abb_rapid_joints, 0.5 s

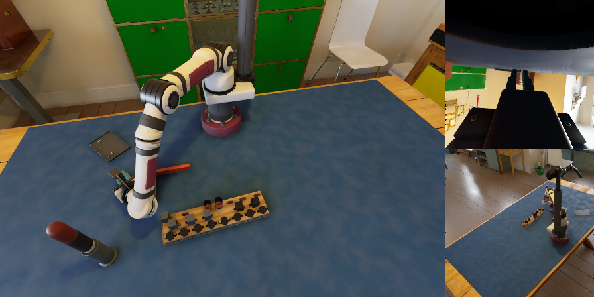R joints 35 76 72 -87 96 -59, 204 -391 13, -76 -49 -42, 54 -84 1, 12. Camera 654 -95 614, -63 9 -77, 18 98 -3
MoveAbsJ [34.9,75.7,71.7,-87.4,96.0,-59.3], vmax, fine, tool0;
g_MoveTo 11.8;

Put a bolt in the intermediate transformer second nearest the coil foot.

MoveAbsJ [35.0,75.7,71.8,-87.5,95.9,-59.2], vmax, fine, tool0;
g_MoveTo 0.0;
